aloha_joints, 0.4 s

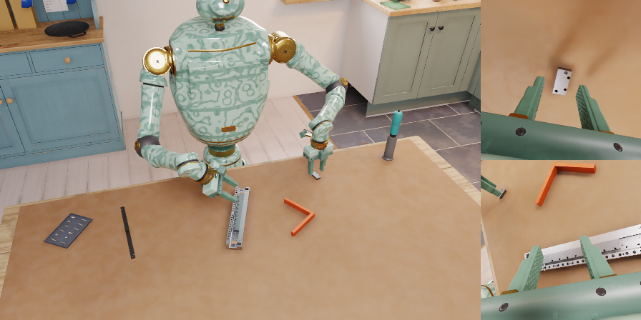R joints 33 18 -25 94 100 -104 1, 476 -65 133, 1 71 -70, 90 -31 -30, 52. L joints 10 55 -30 120 82 -107 -94, 331 317 37, 1 0 -100, -19 98 0, 44. Torso joints 342. Base. Camera 1578 -330 1108, -78 21 -60, 27 96 -1
[0.172, 0.956, -0.518, 2.089, 1.425, -1.876, -1.642, 0.40, 0.574, 0.316, -0.437, 1.646, 1.738, -1.817, 0.025, 0.47, 0.342, 0.000, 0.000, 0.000]

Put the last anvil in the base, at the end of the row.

[0.163, 0.942, -0.513, 2.071, 1.408, -1.868, -1.660, 0.38, 0.574, 0.316, -0.437, 1.645, 1.737, -1.816, 0.024, 0.47, 0.342, 0.000, 0.000, 0.000]
